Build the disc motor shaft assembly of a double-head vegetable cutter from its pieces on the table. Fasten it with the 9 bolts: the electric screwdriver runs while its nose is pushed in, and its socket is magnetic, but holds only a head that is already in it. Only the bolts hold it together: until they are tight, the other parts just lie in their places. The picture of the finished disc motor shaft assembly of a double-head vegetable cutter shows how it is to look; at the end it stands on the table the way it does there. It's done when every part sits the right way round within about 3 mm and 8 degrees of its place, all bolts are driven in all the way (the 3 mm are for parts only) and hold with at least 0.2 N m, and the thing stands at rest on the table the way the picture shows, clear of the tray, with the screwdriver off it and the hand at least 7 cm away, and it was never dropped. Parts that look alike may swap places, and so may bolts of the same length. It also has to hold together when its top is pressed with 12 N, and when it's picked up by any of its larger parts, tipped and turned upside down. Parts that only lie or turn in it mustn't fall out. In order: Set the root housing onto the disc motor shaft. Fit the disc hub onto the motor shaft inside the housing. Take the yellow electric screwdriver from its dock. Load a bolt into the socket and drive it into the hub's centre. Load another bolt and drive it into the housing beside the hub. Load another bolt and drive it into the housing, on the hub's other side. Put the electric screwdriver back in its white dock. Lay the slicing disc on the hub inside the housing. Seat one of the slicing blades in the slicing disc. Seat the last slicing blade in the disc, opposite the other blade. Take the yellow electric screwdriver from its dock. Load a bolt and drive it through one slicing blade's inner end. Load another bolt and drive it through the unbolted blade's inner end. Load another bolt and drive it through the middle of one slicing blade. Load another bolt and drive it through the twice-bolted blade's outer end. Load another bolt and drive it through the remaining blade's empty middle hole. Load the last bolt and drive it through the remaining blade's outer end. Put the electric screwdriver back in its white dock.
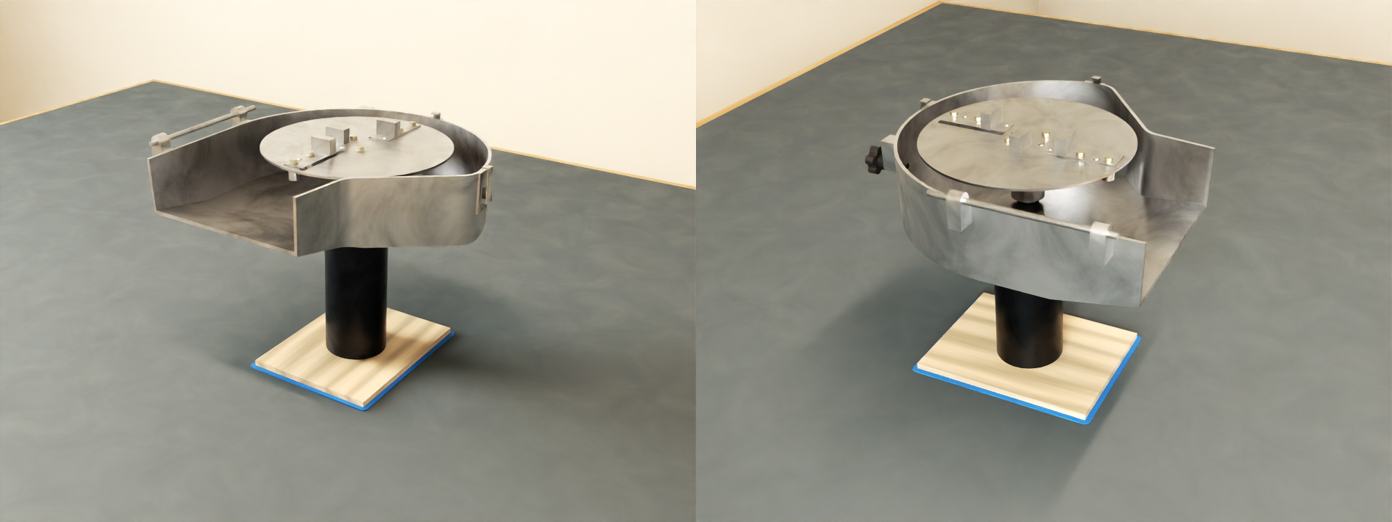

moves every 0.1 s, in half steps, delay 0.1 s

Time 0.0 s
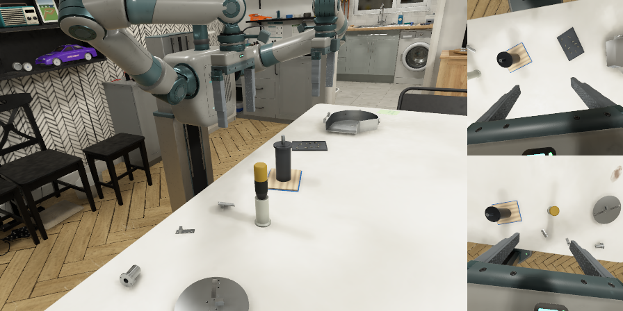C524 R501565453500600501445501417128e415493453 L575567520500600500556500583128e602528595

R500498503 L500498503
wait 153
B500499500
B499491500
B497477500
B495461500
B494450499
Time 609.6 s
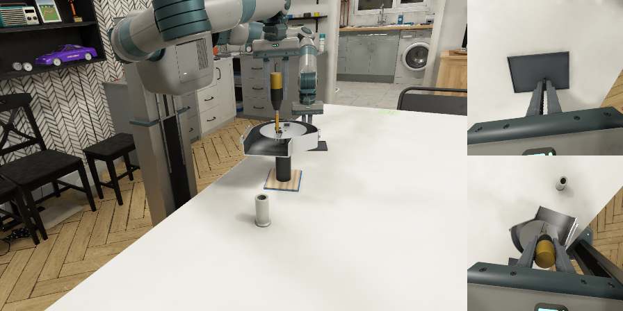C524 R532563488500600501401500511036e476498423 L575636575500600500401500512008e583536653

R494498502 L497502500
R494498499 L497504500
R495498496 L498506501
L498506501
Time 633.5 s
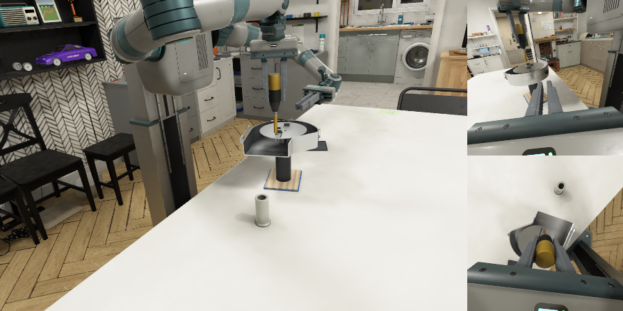C524 R530563483500600501401500511036e471497421 L561590552431515429428500570010e572544669

hold
R493498500
R493498498
R495498496
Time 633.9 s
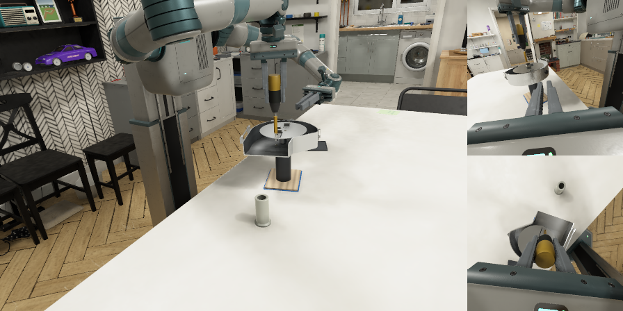C524 R529563483501600501401501511036e471497421 L561590552431515429428500570010e572544669

R498498497
R499498498
R500498500
R500498503
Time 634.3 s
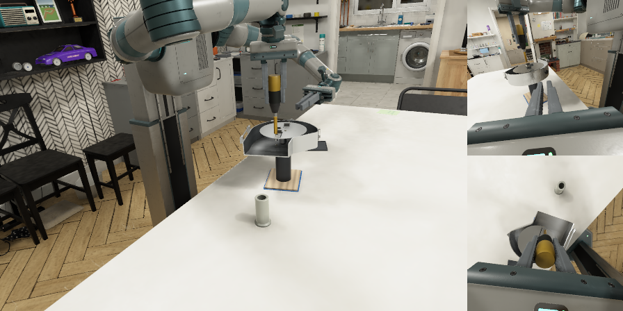C524 R530564483501600501401501511036e471498420 L561590552431515429428500570010e572544669

R497498502
hold
R494498499
R494500499
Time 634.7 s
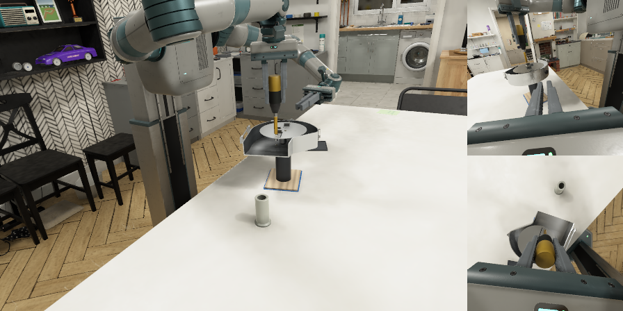C524 R530564483501600501401501511036e471498421 L561590552431515429428500570010e572544669

hold
R497500500
hold
hold
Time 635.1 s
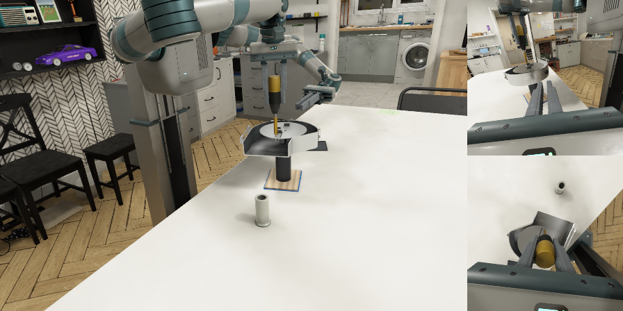C524 R530564483501600501401501511036e471498420 L561590552431515429428500570010e572544669

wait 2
R496498501
R497502500
R497508500
R497512500
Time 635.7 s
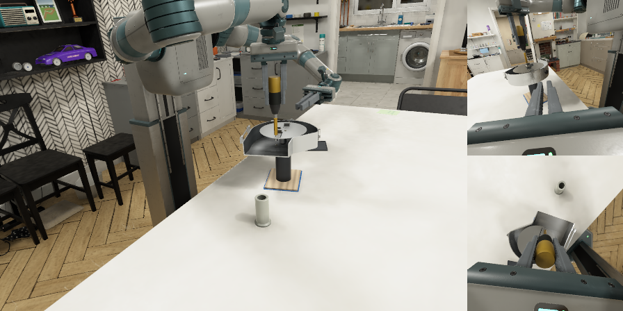C524 R530565483501600501401501511036e471498420 L561590552431515429428500570010e572544669

R496512501
R496514501
R497514500
hold
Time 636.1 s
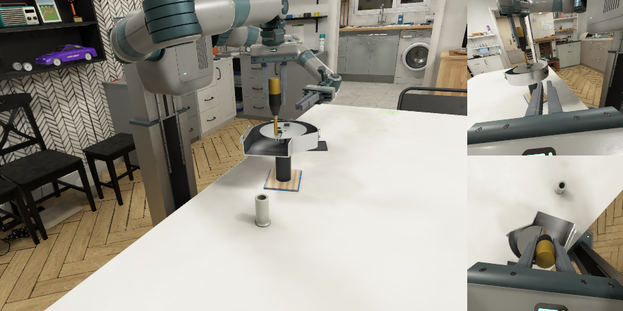C524 R530566483501600500401501511036e472499420 L561590552431515429428500570010e572544669

R496510498
hold
hold
hold
